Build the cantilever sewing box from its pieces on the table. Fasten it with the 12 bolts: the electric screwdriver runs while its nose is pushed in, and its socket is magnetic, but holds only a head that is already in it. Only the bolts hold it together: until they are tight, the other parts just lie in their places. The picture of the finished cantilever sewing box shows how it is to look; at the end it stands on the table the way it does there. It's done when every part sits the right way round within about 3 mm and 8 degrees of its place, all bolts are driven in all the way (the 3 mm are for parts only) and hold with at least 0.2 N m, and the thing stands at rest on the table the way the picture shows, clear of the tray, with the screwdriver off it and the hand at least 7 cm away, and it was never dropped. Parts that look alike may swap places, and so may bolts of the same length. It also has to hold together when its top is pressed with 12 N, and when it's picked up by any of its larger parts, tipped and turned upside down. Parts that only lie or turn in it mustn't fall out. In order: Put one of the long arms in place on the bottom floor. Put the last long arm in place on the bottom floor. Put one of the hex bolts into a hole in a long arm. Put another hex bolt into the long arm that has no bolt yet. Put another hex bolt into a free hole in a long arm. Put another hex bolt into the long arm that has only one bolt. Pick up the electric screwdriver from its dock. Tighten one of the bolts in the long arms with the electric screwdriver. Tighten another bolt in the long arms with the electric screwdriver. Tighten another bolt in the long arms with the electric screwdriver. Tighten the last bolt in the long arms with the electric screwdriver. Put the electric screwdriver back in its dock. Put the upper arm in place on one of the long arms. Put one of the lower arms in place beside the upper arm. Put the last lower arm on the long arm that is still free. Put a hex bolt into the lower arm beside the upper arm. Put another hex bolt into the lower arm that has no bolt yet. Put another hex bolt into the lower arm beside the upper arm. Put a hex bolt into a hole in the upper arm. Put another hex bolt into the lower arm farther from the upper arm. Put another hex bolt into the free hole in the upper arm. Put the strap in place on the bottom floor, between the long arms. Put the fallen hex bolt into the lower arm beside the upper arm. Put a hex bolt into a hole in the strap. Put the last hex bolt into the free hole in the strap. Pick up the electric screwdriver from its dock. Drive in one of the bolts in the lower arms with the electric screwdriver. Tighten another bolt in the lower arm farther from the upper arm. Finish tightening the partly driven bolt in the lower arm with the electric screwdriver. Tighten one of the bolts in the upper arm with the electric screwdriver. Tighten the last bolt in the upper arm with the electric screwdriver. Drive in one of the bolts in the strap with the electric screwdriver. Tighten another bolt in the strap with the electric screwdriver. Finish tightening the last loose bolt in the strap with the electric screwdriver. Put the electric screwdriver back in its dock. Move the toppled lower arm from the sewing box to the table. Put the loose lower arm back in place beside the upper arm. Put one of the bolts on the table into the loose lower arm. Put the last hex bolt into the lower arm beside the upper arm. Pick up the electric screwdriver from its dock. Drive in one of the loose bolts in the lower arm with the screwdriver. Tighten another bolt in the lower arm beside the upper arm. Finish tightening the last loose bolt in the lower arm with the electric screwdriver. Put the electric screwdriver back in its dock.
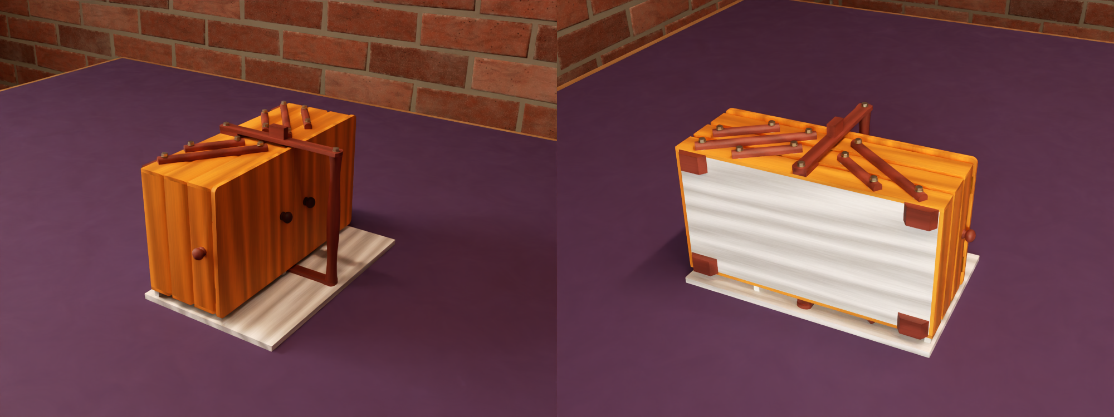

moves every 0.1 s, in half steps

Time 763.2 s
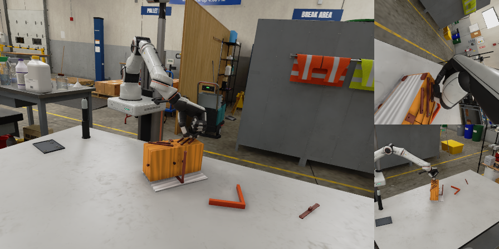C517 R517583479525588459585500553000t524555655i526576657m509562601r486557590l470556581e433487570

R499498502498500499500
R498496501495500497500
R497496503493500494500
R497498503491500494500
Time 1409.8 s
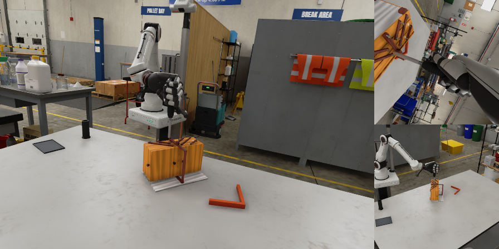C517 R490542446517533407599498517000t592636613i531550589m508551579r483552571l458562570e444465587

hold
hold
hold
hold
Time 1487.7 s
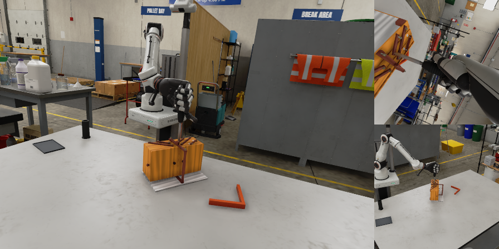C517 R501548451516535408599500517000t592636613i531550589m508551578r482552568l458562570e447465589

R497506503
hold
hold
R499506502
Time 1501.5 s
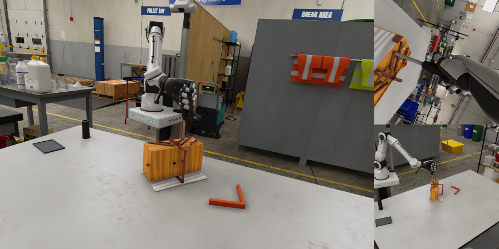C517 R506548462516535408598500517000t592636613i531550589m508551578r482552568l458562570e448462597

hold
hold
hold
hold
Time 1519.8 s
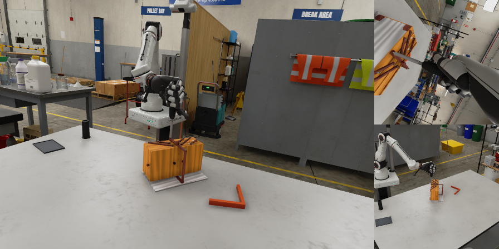C517 R491546456516534407599500517000t592636613i531550589m508551578r483552567l458562570e444462594

R499498504
hold
hold
hold
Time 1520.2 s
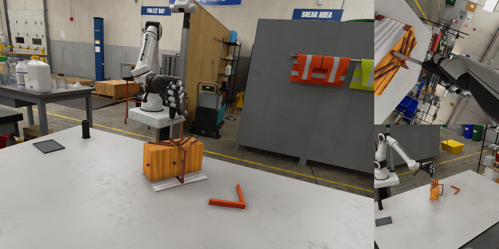C517 R491546456516534407599500517000t592636613i531550589m508551578r483552567l458562570e444462594

hold
hold
hold
hold
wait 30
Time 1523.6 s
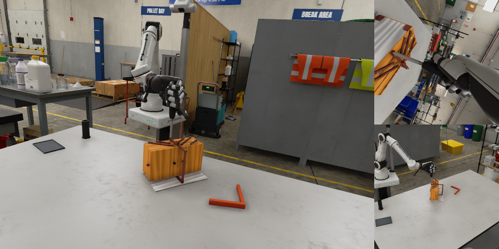C517 R491546456516534407599500517000t592636613i531550589m508551578r483552567l458562570e444462594

hold
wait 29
R498502501
R498508499
R501512498
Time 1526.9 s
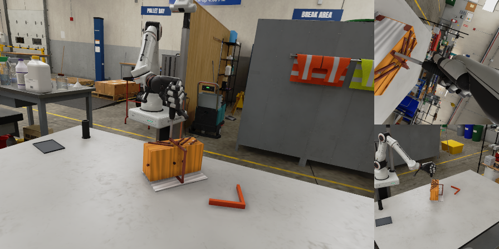C517 R491547456516534407599500517000t591636613i531550589m508551578r482552567l458562570e444463594

R501512496
R501510498
hold
hold
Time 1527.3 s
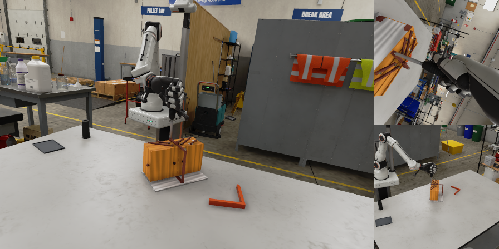C517 R492548455516536408599500517000t591636613i531550589m508551578r482552567l458562570e444463593

hold
R499508504
hold
R499508502
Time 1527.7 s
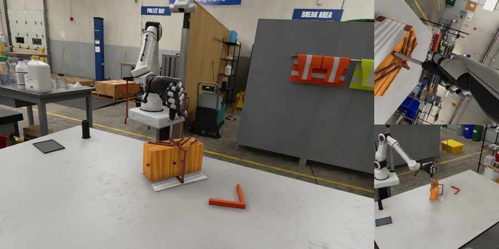C517 R492548455516536408599500517000t591636613i531550589m508551578r482552567l458562570e444463593

R499510502
hold
hold
hold
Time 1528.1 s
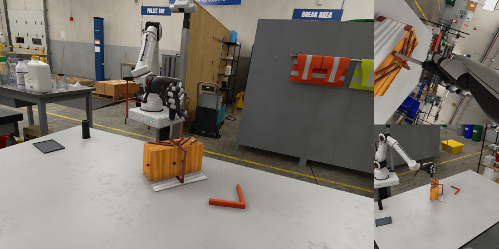C517 R492548455516536408599500517000t591636613i531550589m508551578r482552567l458562570e444463592

hold
hold
hold
R499506504
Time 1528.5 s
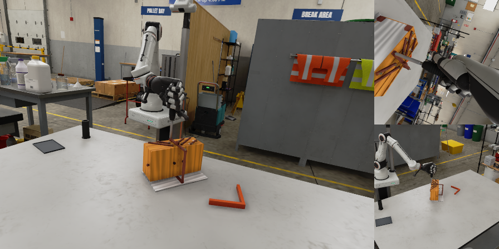C517 R492548455516536408599500517000t591636613i531550589m508551578r482552567l458562570e444463592

R499504504
R499500504
R498498506
R498496506
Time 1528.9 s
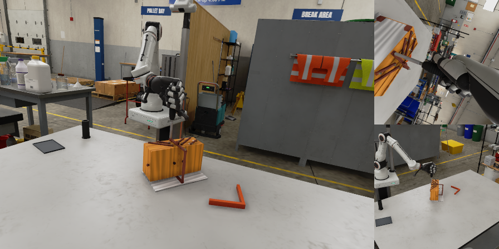C517 R492548456516535408599500517000t592636613i531550589m508551578r482552567l458562570e444463593

R499496504
R499494504
R499494504
R499494504
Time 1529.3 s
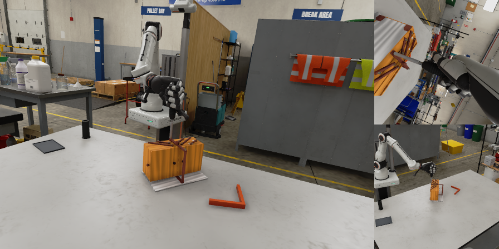C517 R492547456516534407599500517000t592636613i531550589m508551578r482552567l458562570e444463594

R499494504
hold
hold
hold
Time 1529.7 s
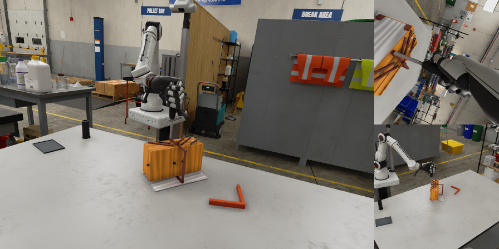C517 R492547456516533407599500517000t592636613i531550589m508551578r483552567l458562570e444463594

hold
hold
hold
hold
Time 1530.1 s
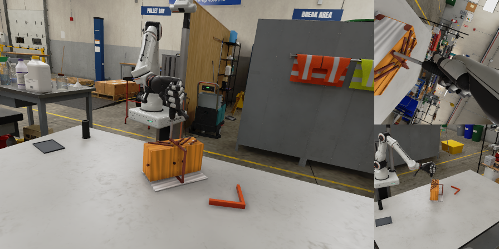C517 R491547456516533407599500517000t592636613i531550589m508551578r483552567l458562570e444463594

hold
hold
hold
hold
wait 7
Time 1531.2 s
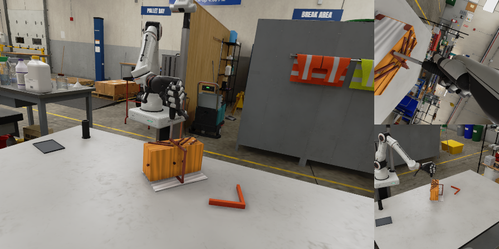C517 R491547456516533407599500517000t592636613i531550589m508551578r483552567l458562570e444463594

hold
hold
hold
hold
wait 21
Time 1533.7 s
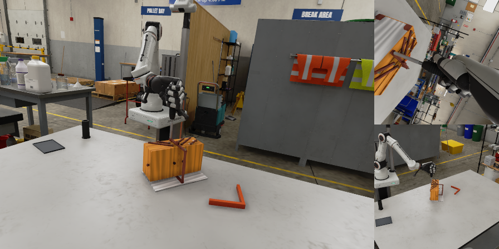C517 R491547456516533407599500517000t592636613i531550589m508551578r483552567l458562570e444463594

hold
hold
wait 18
R499488502
R499474502
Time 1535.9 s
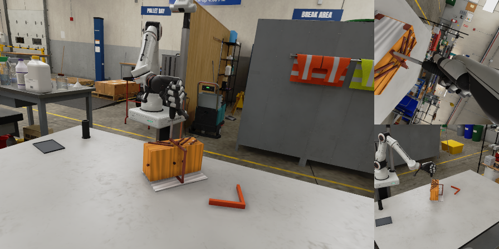C517 R492545456516533407599500517000t592636613i531550589m508551578r483552567l458562570e444462594

R499468504
R499482504
hold
hold
hold
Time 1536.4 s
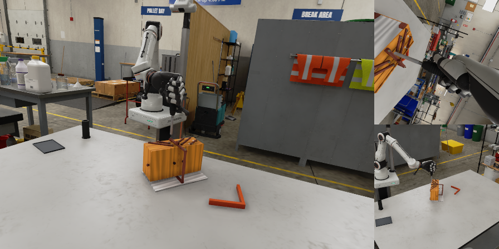C517 R492542456516534407599500517000t592636613i531550589m508551578r483552567l458562570e444462596

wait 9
R499496502
R505492495
R512488485
R520490470
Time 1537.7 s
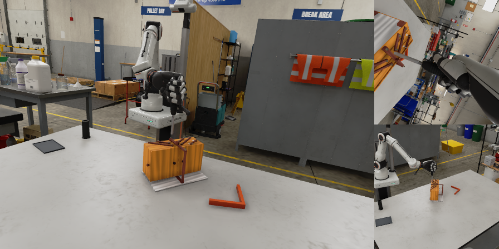C517 R493541455516533407599500517000t592636613i531550589m508551578r483552567l458562570e445462595

R524494457
R532496446
R536498441
R536502441
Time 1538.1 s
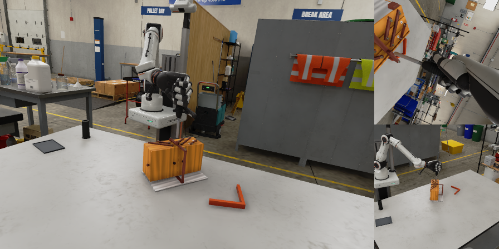C517 R500541442516534407599500517000t592636613i531550589m508551578r483552567l458562570e447466585

R535504445
R530502456
R524500465
R519500474
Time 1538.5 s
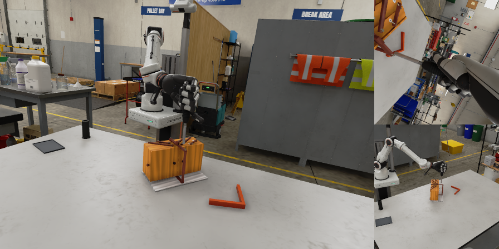C517 R507542431516534407599500517000t592636613i531550589m508551578r483552567l458562570e450472576

R513500481
R506498491
hold
hold
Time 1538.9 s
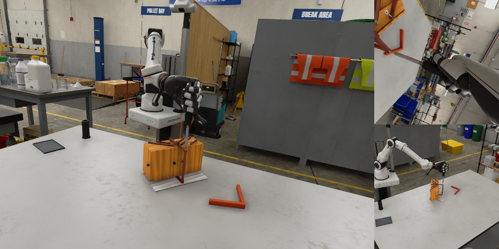C517 R509543428516534407599500517000t592636613i531550589m508551578r483552567l458562570e451474573

hold
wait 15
R499498502
R499500502
R499504504
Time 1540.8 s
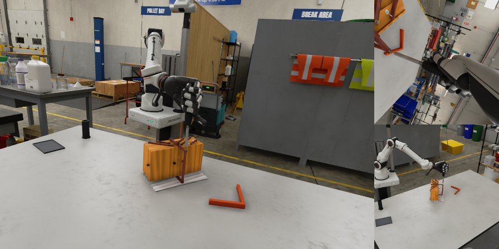C517 R509543428516534407599500517000t592636613i531550589m508551578r483552567l458562570e451474573

R499504504
R497504503
R498504501
R499502504
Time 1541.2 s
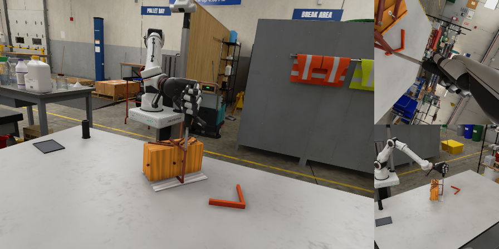C517 R508545428516534407599500517000t592636613i531550589m508551578r483552567l458562570e451475572

R499500504
hold
R499498504502500501500
hold
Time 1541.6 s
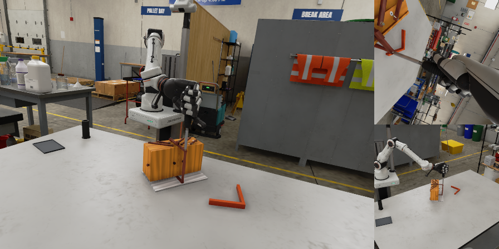C517 R508546428516534407599500517000t592636613i531550589m508551578r483552567l458562570e451475572

hold
R499498502
hold
R499498504
hold
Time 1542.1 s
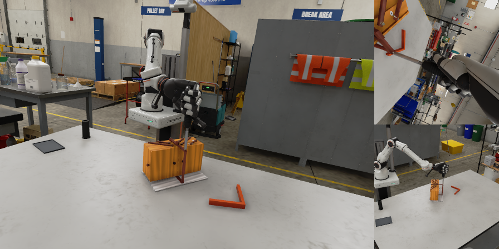C517 R508546427516534407599500517000t592636613i531550589m508551578r483552567l458562570e451475572

hold
hold
hold
hold
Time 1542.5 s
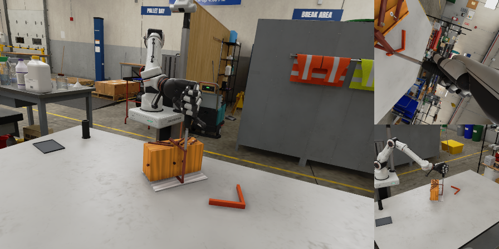C517 R508546428516534407599500517000t592636613i531550589m508551578r483552567l458562570e451475572

hold
R501498502
hold
hold
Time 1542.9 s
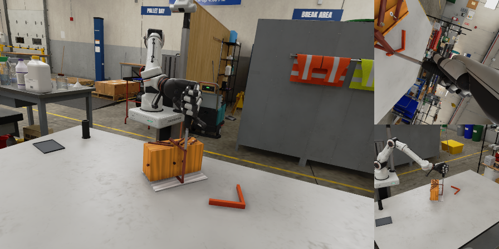C517 R508546428516534407599500517000t592636613i531550589m508551578r483552567l458562570e451475572

R501496504
hold
hold
hold
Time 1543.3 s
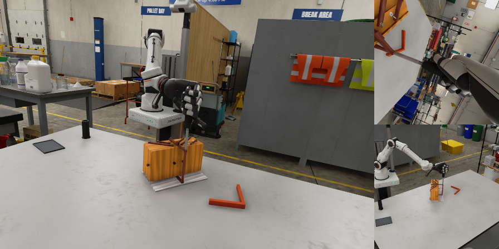C517 R509546428516534407599500517000t592636613i531550589m508551578r483552567l458562570e451475572

hold
hold
R499496502
hold
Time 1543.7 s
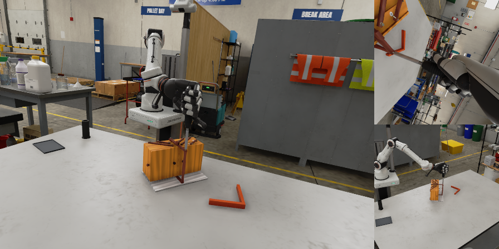C517 R509546428516534407599500517000t592636613i531550589m508551578r483552567l458562570e451475572

hold
R499498504
hold
hold
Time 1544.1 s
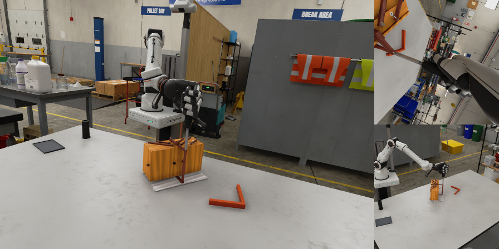C517 R509546428516534407599500517000t592636613i531550589m508551578r483552567l458562570e451475572

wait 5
R499498504
hold
R499498502
R501498502
hold
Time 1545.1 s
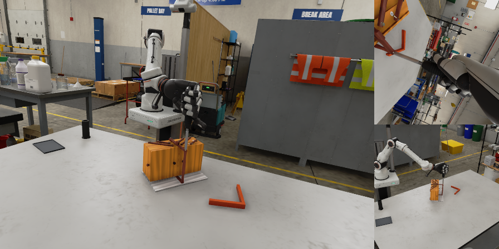C517 R509546428516534407599500517000t592636613i531550589m508551578r483552567l458562570e451475572

R500498506
R498498508
R497498505
R495498503
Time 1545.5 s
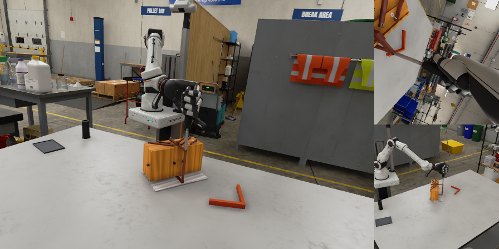C517 R509546428516534407599501517000t592636613i531550589m508551578r483552567l458562570e451475572

R496498501
R498498499
R500498500
R504498501
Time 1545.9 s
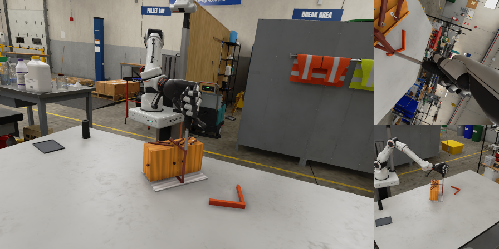C517 R508546427516534407599500517000t592636613i531550589m508551578r483552567l458562570e451475572

R503498503
R501498504
hold
R499498504
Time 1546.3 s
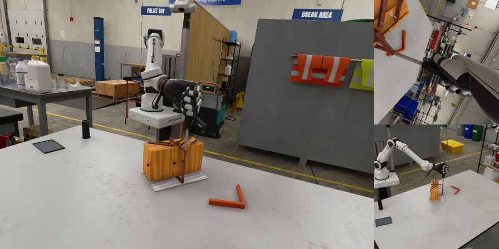C517 R509546428516534407599500517000t592636613i531550589m508551578r482552567l458562570e451475572

hold
hold
hold
hold
R499498504
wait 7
R499500502
R500504500
R500508500
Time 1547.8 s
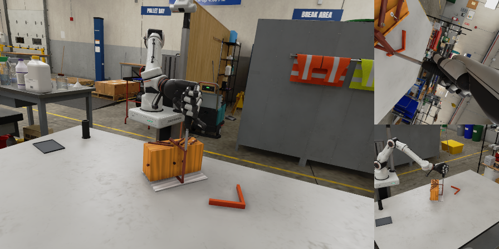C517 R509547427516535408599500517000t592636613i531550589m508551578r482552567l458562570e451475571

R501510498
R499512498
hold
hold
